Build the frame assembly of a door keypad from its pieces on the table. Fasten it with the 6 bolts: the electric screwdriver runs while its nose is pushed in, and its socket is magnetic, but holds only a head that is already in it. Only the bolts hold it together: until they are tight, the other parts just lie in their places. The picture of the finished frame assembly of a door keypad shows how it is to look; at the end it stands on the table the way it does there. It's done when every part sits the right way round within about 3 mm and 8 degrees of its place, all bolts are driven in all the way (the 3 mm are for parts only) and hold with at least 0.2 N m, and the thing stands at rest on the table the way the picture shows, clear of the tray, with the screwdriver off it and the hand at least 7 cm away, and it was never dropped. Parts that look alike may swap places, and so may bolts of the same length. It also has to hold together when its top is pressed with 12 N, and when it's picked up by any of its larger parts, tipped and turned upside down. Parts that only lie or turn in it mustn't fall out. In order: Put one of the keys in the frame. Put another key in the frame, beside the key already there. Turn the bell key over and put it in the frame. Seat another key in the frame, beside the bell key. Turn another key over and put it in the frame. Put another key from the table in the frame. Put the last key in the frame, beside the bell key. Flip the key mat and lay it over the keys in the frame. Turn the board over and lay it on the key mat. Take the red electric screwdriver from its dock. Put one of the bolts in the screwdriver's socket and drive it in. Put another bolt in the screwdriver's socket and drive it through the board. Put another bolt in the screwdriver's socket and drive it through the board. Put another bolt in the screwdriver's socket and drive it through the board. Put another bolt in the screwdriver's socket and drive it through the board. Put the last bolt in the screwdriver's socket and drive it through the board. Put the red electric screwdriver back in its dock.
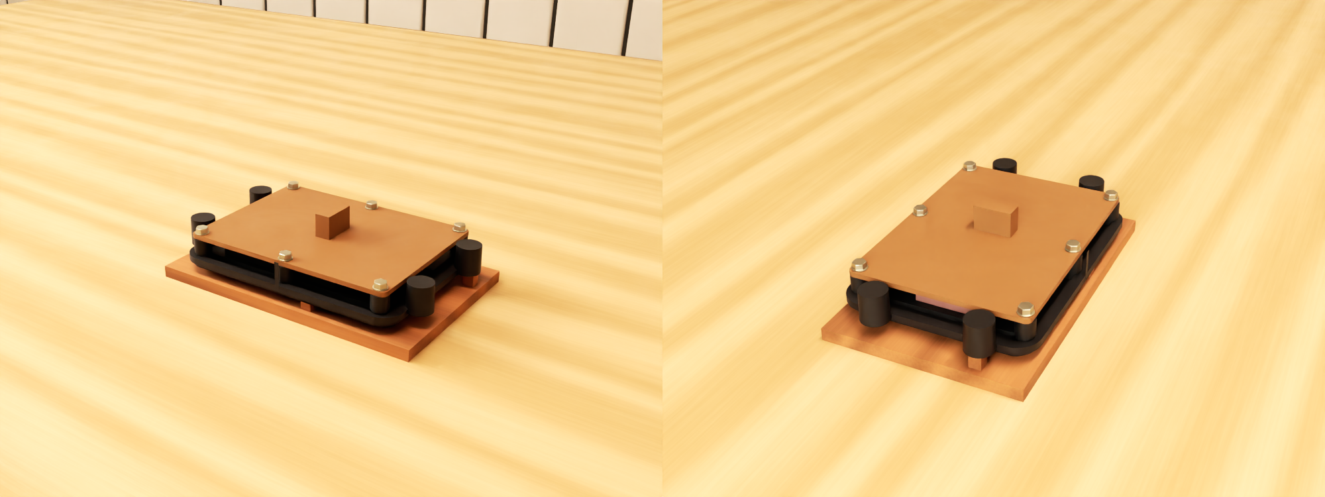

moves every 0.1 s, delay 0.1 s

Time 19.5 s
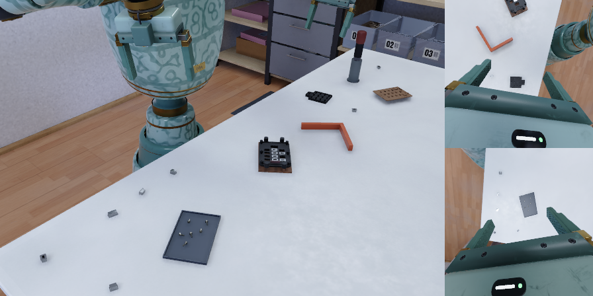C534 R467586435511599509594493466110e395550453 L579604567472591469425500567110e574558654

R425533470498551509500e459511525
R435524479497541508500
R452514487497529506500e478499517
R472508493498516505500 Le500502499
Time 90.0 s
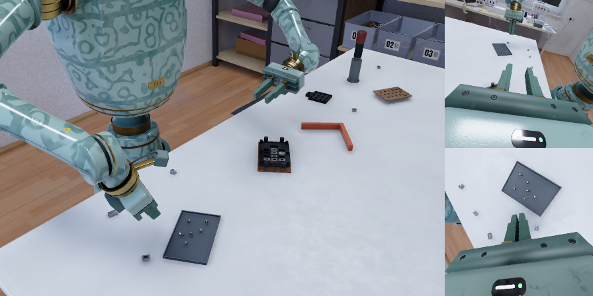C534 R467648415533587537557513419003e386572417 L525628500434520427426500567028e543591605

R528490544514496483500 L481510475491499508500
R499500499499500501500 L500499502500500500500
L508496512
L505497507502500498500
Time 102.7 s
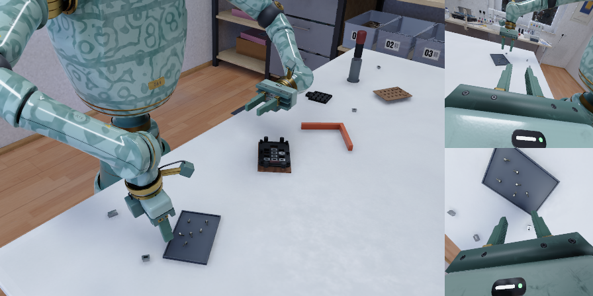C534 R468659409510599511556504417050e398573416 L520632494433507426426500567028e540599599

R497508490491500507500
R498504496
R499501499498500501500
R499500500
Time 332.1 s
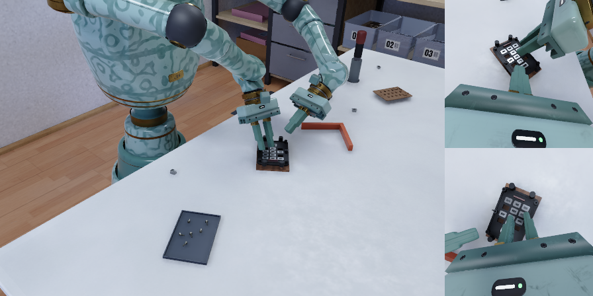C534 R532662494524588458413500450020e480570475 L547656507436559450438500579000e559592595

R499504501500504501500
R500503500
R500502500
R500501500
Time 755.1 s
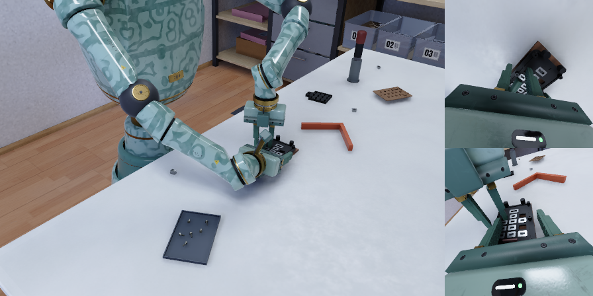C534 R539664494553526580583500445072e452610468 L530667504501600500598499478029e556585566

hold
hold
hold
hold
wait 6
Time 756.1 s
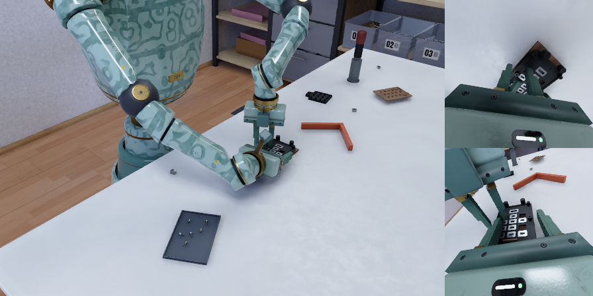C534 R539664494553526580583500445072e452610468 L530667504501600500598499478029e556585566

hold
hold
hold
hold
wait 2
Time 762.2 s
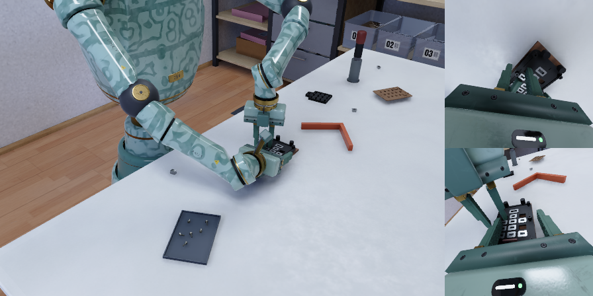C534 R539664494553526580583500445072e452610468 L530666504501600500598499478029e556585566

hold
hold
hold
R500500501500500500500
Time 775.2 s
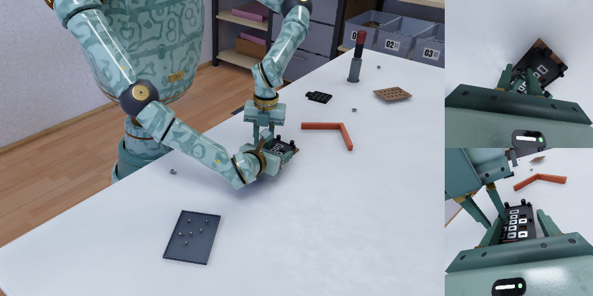C534 R539664495553526580583500445072e452610468 L530666504500600499597500477028e556584566

L502492505500501500500
R499499499 L503490505499504501500
R499499499 L503490504497509502504
R499499499 L504491504495515503500
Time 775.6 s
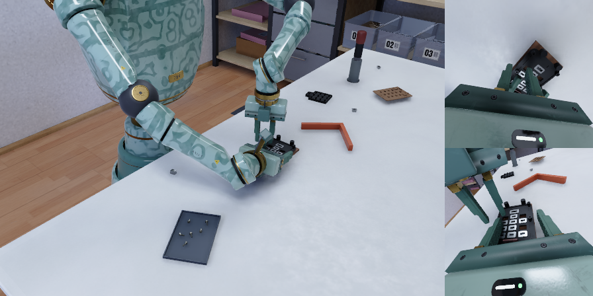C534 R539664495554526580583500445072e452610468 L531663505500600499597500476028e558582568

L503494504493521503500
L502496503490527503500
L501497502488531503500
L501497502487532503500
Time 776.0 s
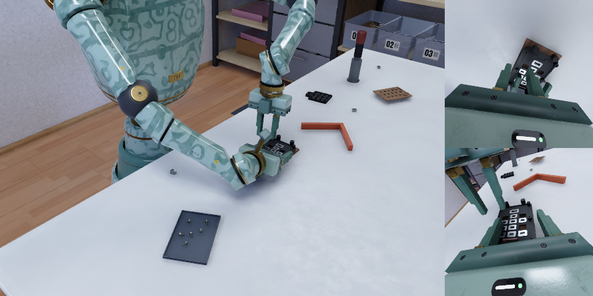C534 R539663494554526580583500444072e451610468 L532660506495599491588500452032e561580576

L501497502486532502500
L501497502485531500500
L501496502484531498500e504496519
L501496501484531497500
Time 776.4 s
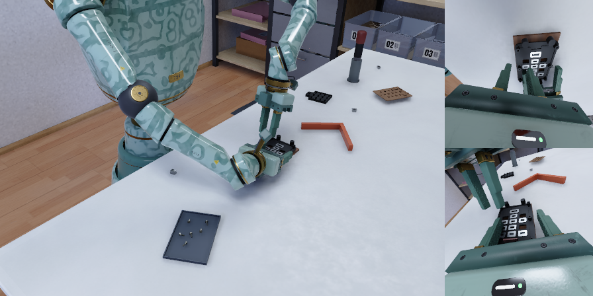C534 R539663494554526580583500444072e451610468 L533659507483595475552487415032e563580585

R500499500 L502496501483530496500
L501497502482529496500
L501496502481529494500
L501497502481528493500
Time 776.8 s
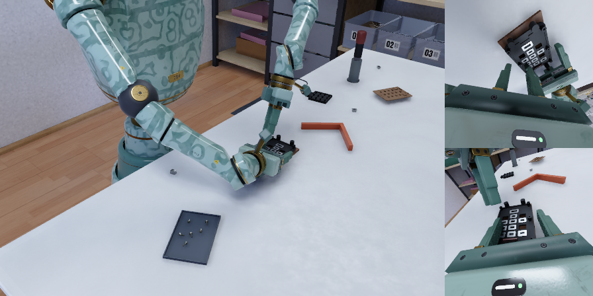C534 R539663494554526580583500444072e452610468 L533657508473588461510462408032e564579593

L501497502480527492500
L501497502479526491500
L501497502478526490500
L501497502478525489500
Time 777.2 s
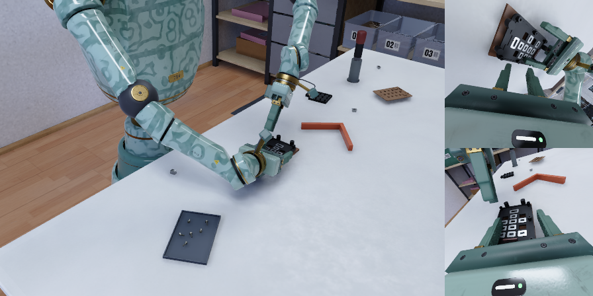C534 R539663494554526580583500444072e452610468 L534656508466580451474441423032e564580600

L501497502477524488500
L501497502476523487500
L501497502476522486500
L500497502475520485500
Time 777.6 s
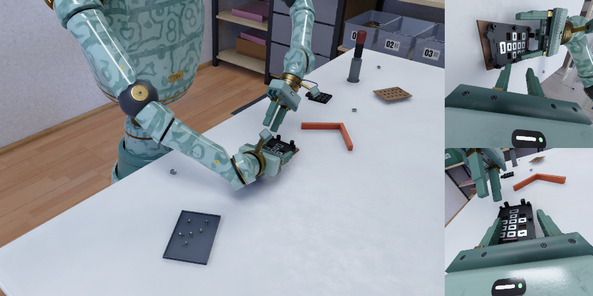C534 R539663494554526580583500444072e452610468 L534655510457566439438429466032e561586608

L500497502475519485500
L500497502474518484500
L501497502474517483500
L501497501473516482500
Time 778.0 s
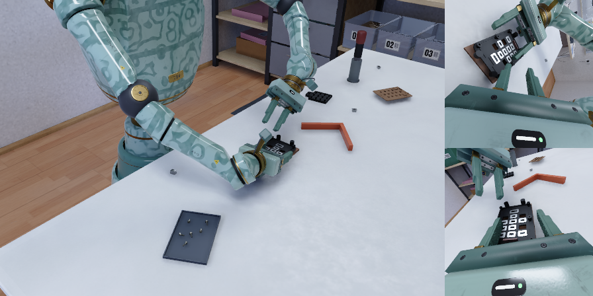C534 R539663494554526580583500444072e452610468 L535654510452552430420441511032e556594614

L501496501473514482500
L501497501473513482500
L500498501475511483500
L498500499480508486500
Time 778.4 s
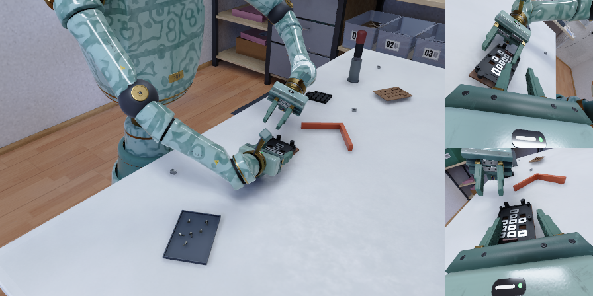C534 R539663494554526580583500444072e452610468 L536653511448537423415475546032e550603618

L496503496485505490500
L495507494491502494500
L493509492496501497500
L493510491
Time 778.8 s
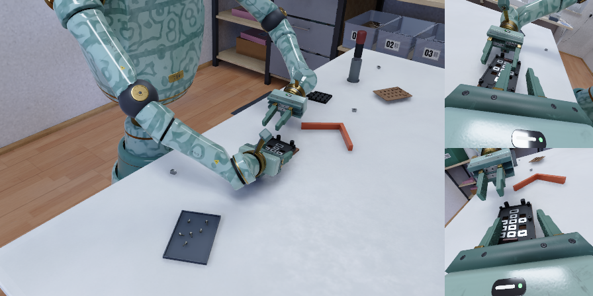C534 R539663494554526580583500444072e452610468 L534654510446527420417500556032e545609616

L493510492
L493510493
L494510494
L495509495
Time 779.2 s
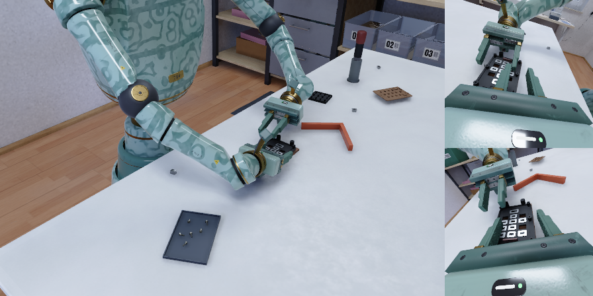C534 R539663494554526580583500444072e452610468 L532659506446526420417501556032e543612612

L497508497
L498506498
L499504499
hold
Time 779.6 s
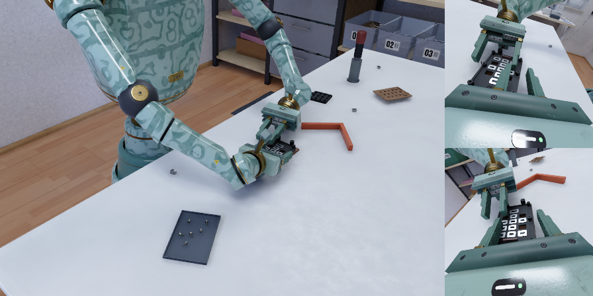C534 R539663494554526580583500444072e452610468 L530662505446526420417501556032e541614610

L499501500
hold
L500500500
hold
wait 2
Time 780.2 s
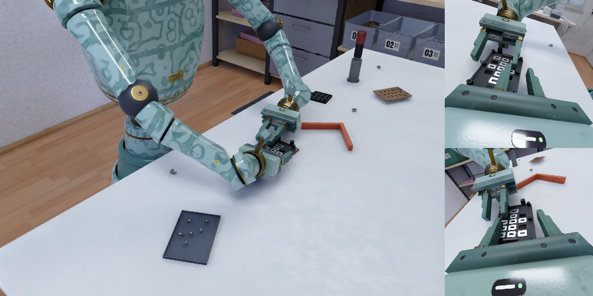C534 R539663494554526580583500444072e452610468 L530663504446527420417501556032e541614609

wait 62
R500500500
R500501500 L499501500
L499502501
L499502501
hold
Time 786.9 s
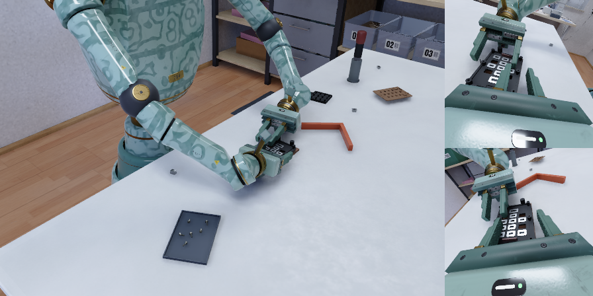C534 R539664494554526580583500444072e452610468 L530664505446527420417501556032e541615609

hold
L500500500
hold
hold
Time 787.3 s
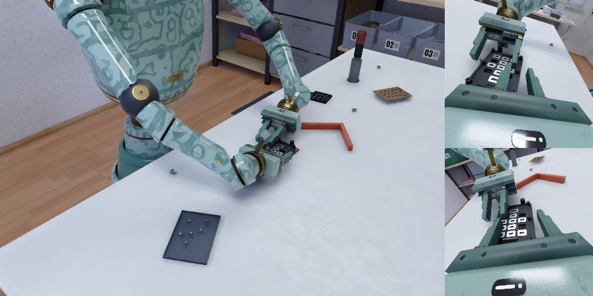C534 R539664494554526580583500444072e452610468 L530664504446527420417501556032e541615609

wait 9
L499500500
hold
L499501500
L499501500
R500499501 L499501500
R500500501 L499501500
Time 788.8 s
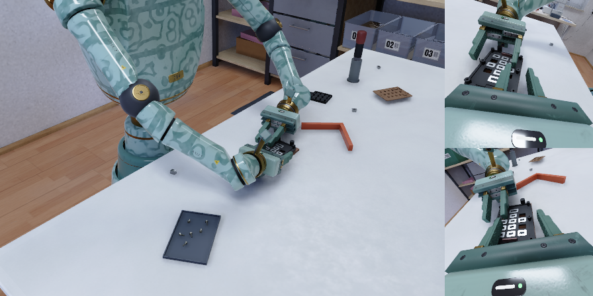C534 R539664494554526580583500444072e452610468 L530664504446527420417501556032e541615609

L499501500
hold
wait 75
R500500501
R501500501 L499500499
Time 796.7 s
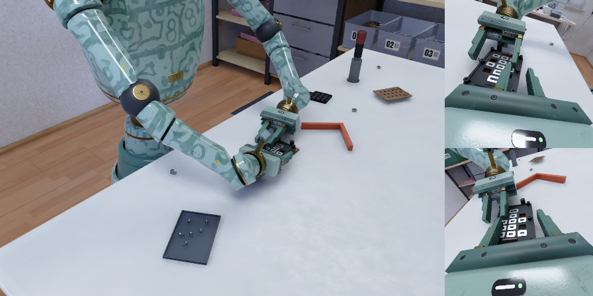C534 R539664494554526580583500444072e452610468 L529665504446526420417501556032e540615609

hold
R501500501 L499501499
hold
R501500502
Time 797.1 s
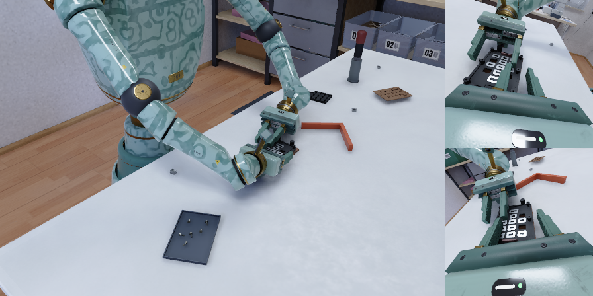C534 R540664494553526580583500445072e453610469 L529665504446526420417501556032e540615608

L498501499
hold
hold
hold
hold
hold
hold
hold
hold
hold
hold
hold
hold
hold
hold
hold
L498500499
hold
R501500502
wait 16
L498499498
hold
R502500502
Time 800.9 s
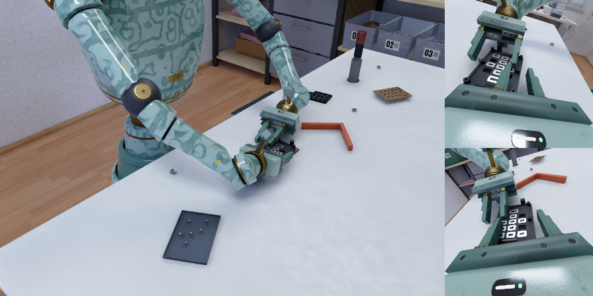C534 R540664495553526581583500445072e453610469 L529665504446527420417501556032e540615609

L498498498
hold
hold
hold
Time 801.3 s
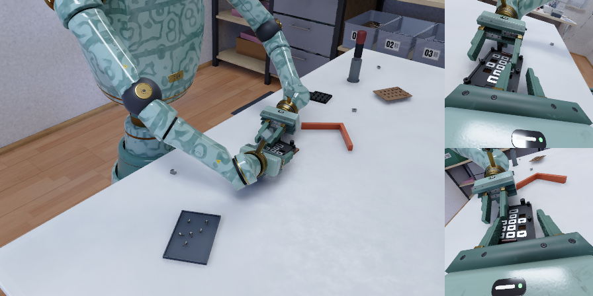C534 R540664495553526581584501445072e454610469 L529665504446527420417501556032e540615609

hold
hold
hold
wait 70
R501499502
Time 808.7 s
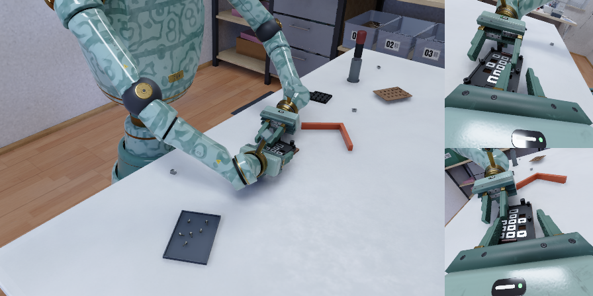C534 R540664495553526581584501445072e454610469 L529664504446527420417501556032e540615609

hold
hold
R501499502
hold
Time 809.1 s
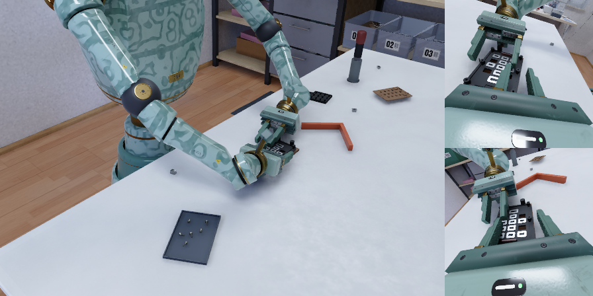C534 R540664495553526581583500445072e453610469 L529664504446527420417501556032e540615609

hold
hold
hold
hold
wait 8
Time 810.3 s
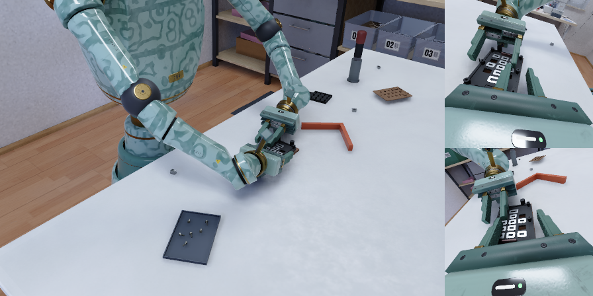C534 R540664495553526581583500445072e453610469 L529664504446527420417501556032e540615609

hold
hold
hold
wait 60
R501498502 L498498498
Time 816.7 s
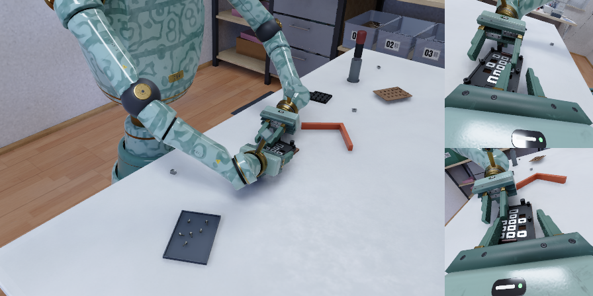C534 R540664495553526581583500445072e453610469 L529664504446527420417501556032e540615609

hold
L498498498
L498498498
hold
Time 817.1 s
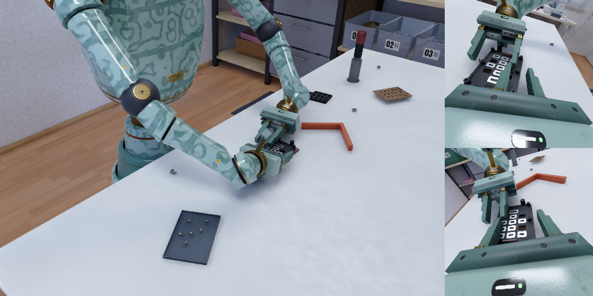C534 R540664494553526581583500445072e453610468 L529664504446527420417501556032e540615609

hold
hold
hold
hold
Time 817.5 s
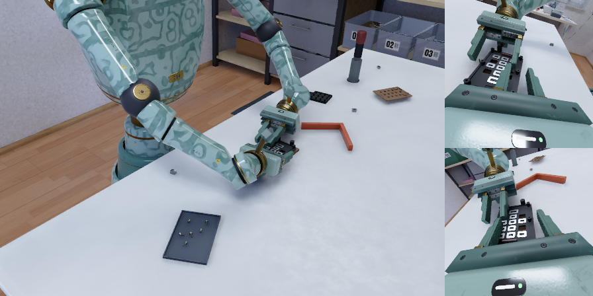C534 R540664494553526581583500445072e453610468 L529664504446527420417501556032e541615609

hold
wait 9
R501498502
L498498498
R501498502
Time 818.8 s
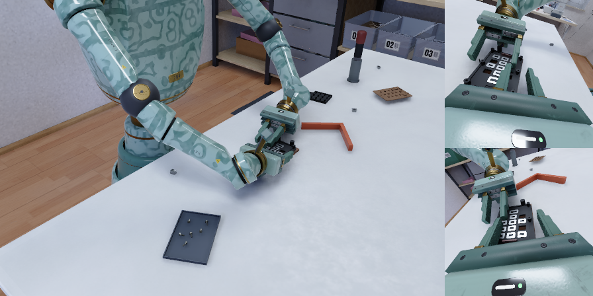C534 R540663494553526581583500445072e453610468 L529664504446527420417501556032e541615609

hold
hold
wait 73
R500499501 L499499500
R500499500 L500499501
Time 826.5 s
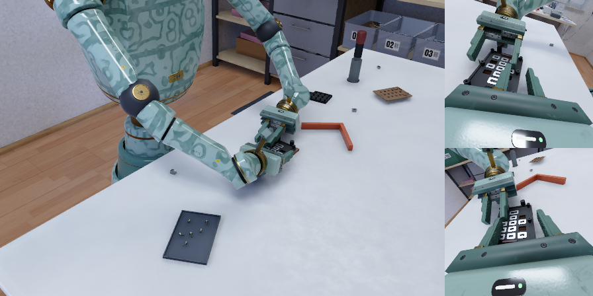C534 R540663495553526581583500445072e452610468 L529664504446527420417501556032e540615609

R499500499 L501500502
R498501498
R498501498 L501501501
R499501499 L500501501
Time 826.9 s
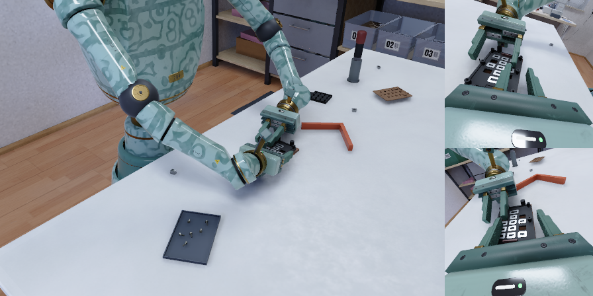C534 R539663494554526580583500445072e452610468 L530664504446527420417501556032e541615609

R499502500 L500501501
L500501500
R500501501 L500501500
hold
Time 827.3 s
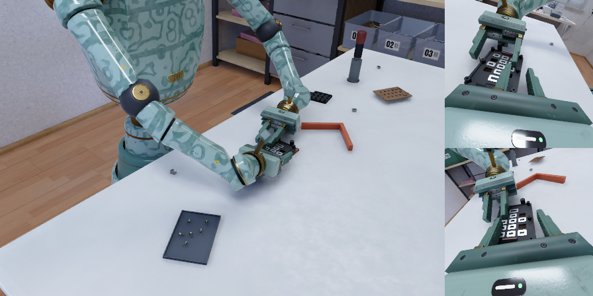C534 R539664494554526580583500444072e452610468 L530665504446527420417501556032e540615609

hold
R500501501
L499501500
R500501500
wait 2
